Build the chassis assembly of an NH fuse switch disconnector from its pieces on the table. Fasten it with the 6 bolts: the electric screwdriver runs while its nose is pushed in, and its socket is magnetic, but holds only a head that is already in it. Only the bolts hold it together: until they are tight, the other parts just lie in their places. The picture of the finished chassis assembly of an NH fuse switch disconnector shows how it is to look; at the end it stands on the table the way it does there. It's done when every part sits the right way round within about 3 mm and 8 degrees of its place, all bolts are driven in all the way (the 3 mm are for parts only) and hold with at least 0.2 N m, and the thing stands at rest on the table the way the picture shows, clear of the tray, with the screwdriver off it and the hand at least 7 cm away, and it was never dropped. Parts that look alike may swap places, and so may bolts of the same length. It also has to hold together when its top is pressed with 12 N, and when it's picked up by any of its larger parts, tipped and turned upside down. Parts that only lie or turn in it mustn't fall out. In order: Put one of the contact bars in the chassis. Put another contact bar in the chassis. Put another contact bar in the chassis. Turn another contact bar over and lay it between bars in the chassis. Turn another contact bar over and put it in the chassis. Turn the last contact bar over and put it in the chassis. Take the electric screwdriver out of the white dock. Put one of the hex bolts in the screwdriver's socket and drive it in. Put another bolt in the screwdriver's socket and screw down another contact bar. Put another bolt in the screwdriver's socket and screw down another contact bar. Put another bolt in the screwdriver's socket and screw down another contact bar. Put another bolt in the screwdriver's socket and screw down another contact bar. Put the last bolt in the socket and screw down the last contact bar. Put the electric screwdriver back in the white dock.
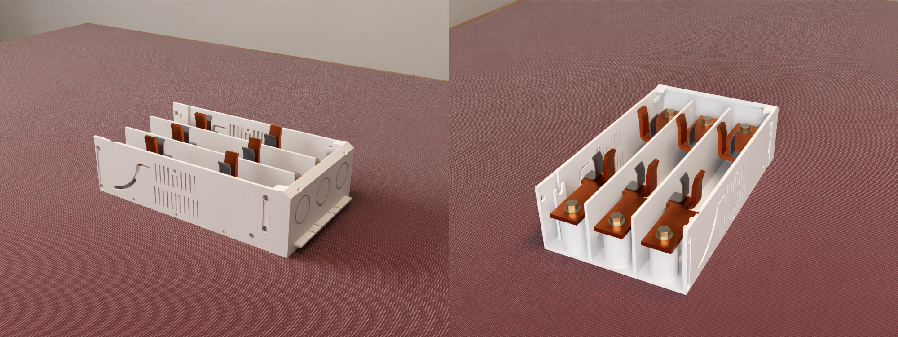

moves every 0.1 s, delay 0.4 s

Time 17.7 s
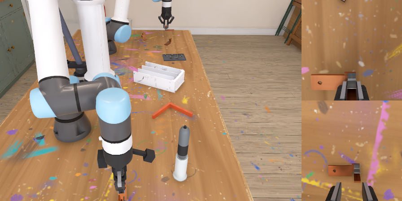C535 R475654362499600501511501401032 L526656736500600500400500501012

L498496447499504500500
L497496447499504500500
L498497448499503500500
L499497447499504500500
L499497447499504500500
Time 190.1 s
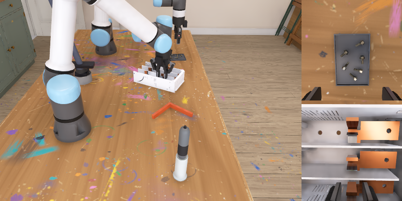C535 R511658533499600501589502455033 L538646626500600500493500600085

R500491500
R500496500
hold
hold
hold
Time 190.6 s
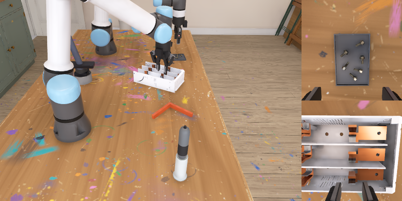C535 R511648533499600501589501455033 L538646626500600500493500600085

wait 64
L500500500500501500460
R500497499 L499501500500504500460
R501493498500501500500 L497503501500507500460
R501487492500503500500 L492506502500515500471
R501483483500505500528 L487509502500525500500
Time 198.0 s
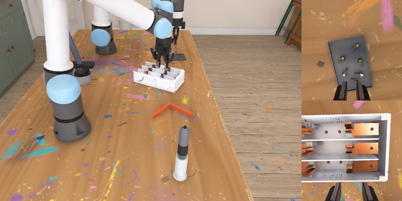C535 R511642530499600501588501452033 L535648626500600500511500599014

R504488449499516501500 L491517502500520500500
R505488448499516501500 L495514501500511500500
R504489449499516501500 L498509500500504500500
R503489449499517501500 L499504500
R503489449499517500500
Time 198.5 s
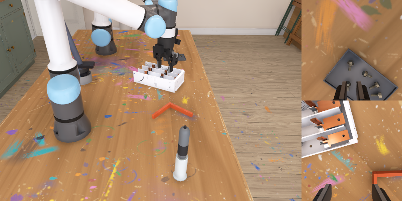C535 R513633504499600501571501429061 L525657628500600500576500565014

R503488448498516500500
R503488448498516501500
R503488448499516501500
R504488448499516500500
R504488449499516500500
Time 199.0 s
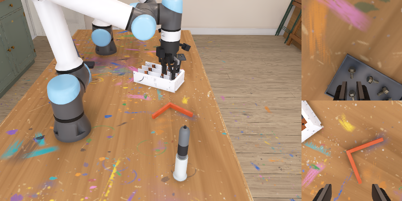C535 R515627477499600502545502411061 L524661628500600500582500557014

R504489449499517501500
R504489448499517501500
R503489448499516501500
R503489449499516501500
R504488448498516500500
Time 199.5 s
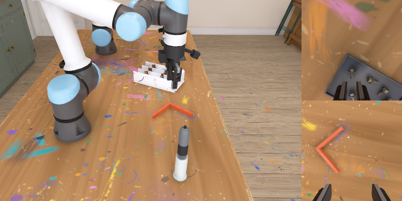C535 R517620448499600502517502401061 L524661628500600500582500557014

R504488450498516500500
R504488450499516501500
R503489449499516501500
R503489451499516500500
R503490455499514500500
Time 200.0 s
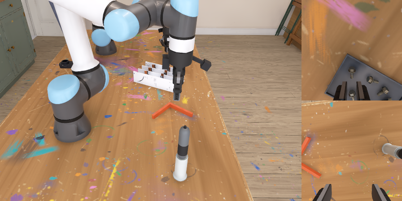C535 R519614420499600501485501401061 L524661628500600500582500557014

R503491461499512500500
R502494473499508500500
R501497485500505500500
R501498493
hold
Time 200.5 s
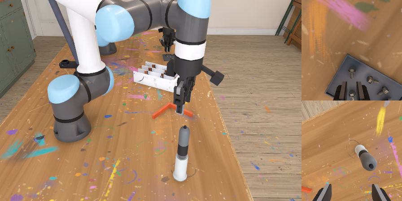C535 R521608394499600501457500410061 L524661628500600500582500557014

hold
hold
hold
hold
hold
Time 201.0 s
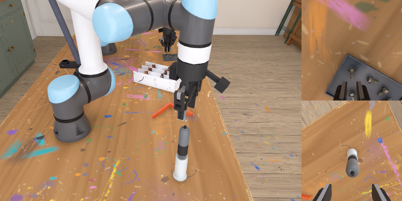C535 R522606386499600501449500414061 L524661628500600500582500557014

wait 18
R500500500500500500496
R500503500
R500507500
R500515499
R501523499
R501529499
R501531499
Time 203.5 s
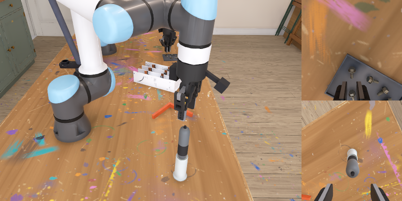C535 R522607386499600501449500414057 L524661628500600500582500557014

R500530499
R500529500
R500524500
R500520500
R500513500
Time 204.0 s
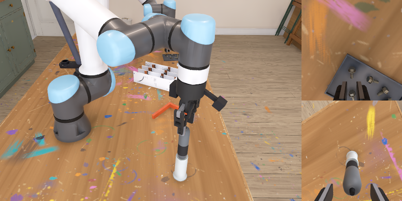C535 R522621385499600501449500414057 L524661628500600500582500557014

R500507500
R500502500
hold
R500500500500500500460
R500500500500500500460
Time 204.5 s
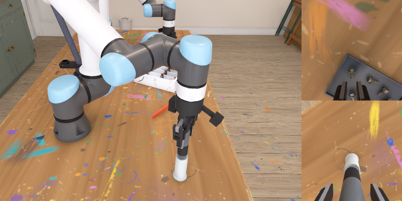C535 R522631385499600501449500414057 L524661628500600500582500557014

R500500500500500500460
R500500500500500500490
R500500500500500500490
R500500500500500500490
hold
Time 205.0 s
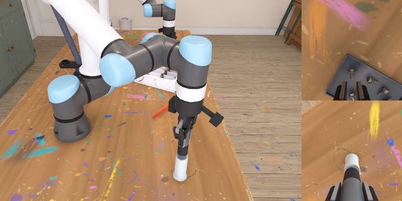C535 R522632385499600501449500414032 L524661628500600500582500557014

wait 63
R500499500 L500501500
R500496500 L500504500500501500500
R500490500 L500509500
R499481500 L500515500500502500500
R499472500 L500517500
R499465500 L500515500
R500462500 L501510500
R501461500 L501505500
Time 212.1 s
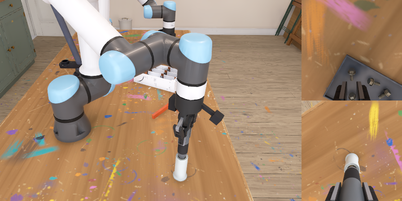C535 R522629385499600501449500414032 L524664628500600500583501556014

R501463500 L500503500
R500467500
R500475500 L500500500500500499486
R501485500
R501492500
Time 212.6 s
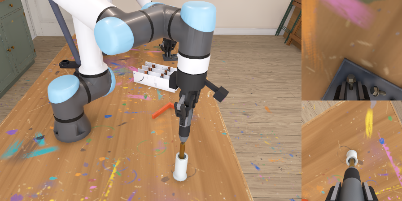C535 R522610385499600501449500414032 L524670628500600500584500555014

hold
hold
hold
hold
hold
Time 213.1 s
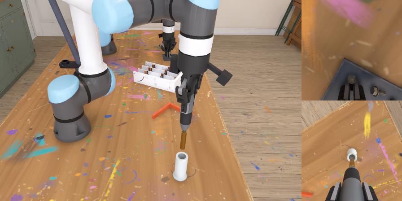C535 R522600385499600501449500414032 L524670628501600500584500555005

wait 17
R500499501 L500499500
R500499504 L500496500
R499498511 L500491500
R498498523 L500484499500499501500
R498497534 L499479498498496502500
R498497543 L499477495495490504500
R497497549 L498480492491484507500
R497497552 L498486488489479510500
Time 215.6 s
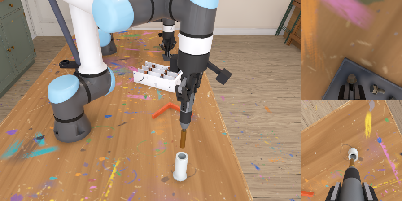C535 R522600387499600501449500414032 L524669628501600500584500555004

R498496553 L497490486487474513500
R498496554 L497493485487472516500
R497497554 L497493485487472518500
R498496553 L497494485488472520500
R498496553 L497494485489473522500
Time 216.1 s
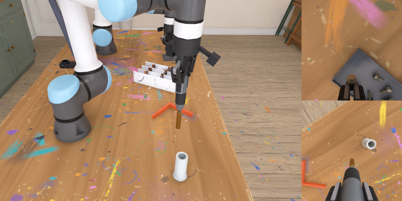C535 R520599411499600500449499414032 L523658624493599488568514572004

R497497552 L498493485490474524500
R497497553 L498493485491475526500
R497497553 L498493485492476527500
R497497553 L497494485492478528500
R498497554 L497494485493479529500
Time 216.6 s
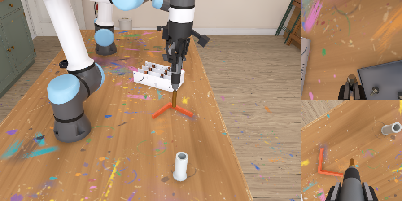C535 R519598441499600499449499414032 L521654616475588459514545588004

R498497554 L497493485494481531500
R498497553 L498492485495483532500
R498497553 L498493485496485533500
R499496553 L497494485496487532500
R499497554 L495496484497490530500
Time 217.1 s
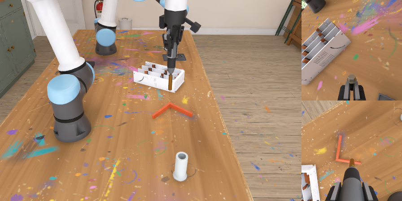C535 R517597470499600499449499414032 L520650608461564434453548574004

R498497553 L493498482498493523500
R498497553 L491501480498496516500
R498497553 L490503480498498509500
R498498553502500500500 L490504482
R499497553 L492503488
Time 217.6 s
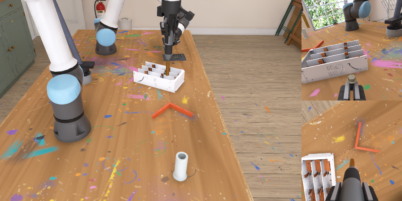C535 R515595499499600499449498414032 L518646600452534419417513555004

R499497553 L496502494
R498497554 L498501497
R498497553
R499498553
R499498554
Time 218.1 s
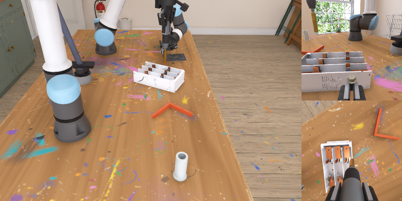C535 R514594528500600499449499414032 L513647590450524417414500551004

R499498553
R499498553
R499500551
R499502545
R499505535
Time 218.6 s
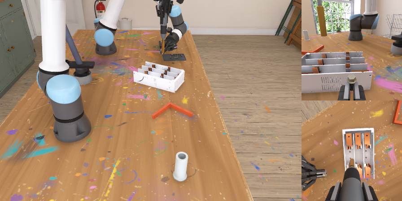C535 R512593557500600499449499414032 L513648589451524416414501551004

R499506524
R500505513
R501504505
hold
hold
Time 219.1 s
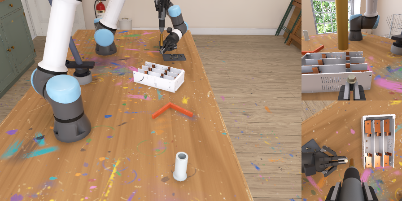C535 R511594583500600499449499414032 L513648589450524417414501551004

hold
hold
hold
hold
hold
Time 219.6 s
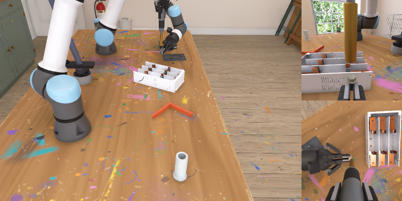C535 R511596586500600500449500414032 L513648589451524416414501551004

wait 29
R500500501
R500501502
R500504503 L500501500499500500500
R501508503
R501510503 L500500500499500500500
R500508502 L500499499499500500500
R500505501
R500502500 L500500500
hold
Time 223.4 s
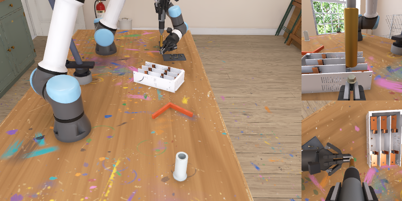C535 R511598587500600500449500414032 L513648589451523416414501551004

hold
hold
hold
hold
hold
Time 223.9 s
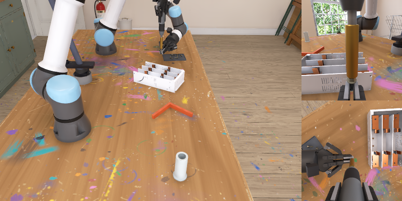C535 R511601588500600500449500414032 L513648589451522416414502551004

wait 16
R500500500
R500502500
R500502500
R500502500
R500502500
R500503500
hold
R500501500
hold
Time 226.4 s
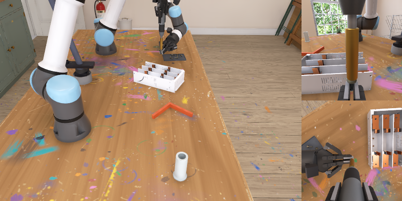C535 R511602588500600500449500414032 L513648589451523416414502551004

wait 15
R500502500
R500504500
R500505500
R500506500
R500506499
R500506499500500500500
hold
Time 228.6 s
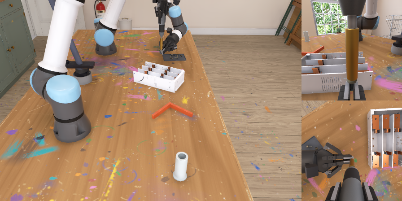C535 R511603588500600500449500414032 L513648589451523416414502551004

hold
hold
hold
hold
hold
